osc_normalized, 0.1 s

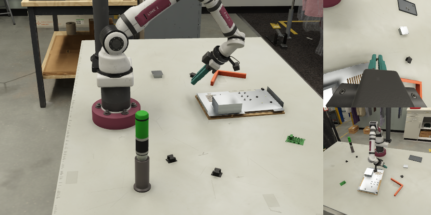R 306 164 823, -50 36 -79, 27 93 25, 6. Camera 1 -1324 1496, 11 88 -47, 99 -11 2

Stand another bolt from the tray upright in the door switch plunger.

[0.023, -0.036, -0.003, -0.040, -0.006, 0.097, 0.91]
